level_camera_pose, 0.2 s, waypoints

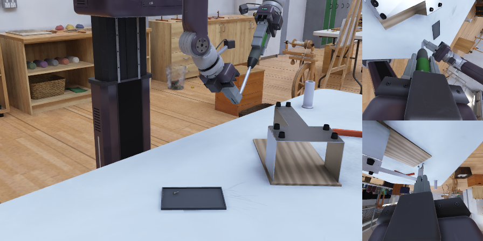R 161 297 1086, 57 74 35, -70 21 68, 2. L 238 166 1195, -34 75 -57, -38 -67 -64, 32. Base. Camera 1231, 0 32 95, 100 -1 0
R540574522557574535430521568002 L559541549466575443462433436032 B500500500

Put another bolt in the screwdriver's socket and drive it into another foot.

R540574522557574536430521568000 L559541549466574442462433436022
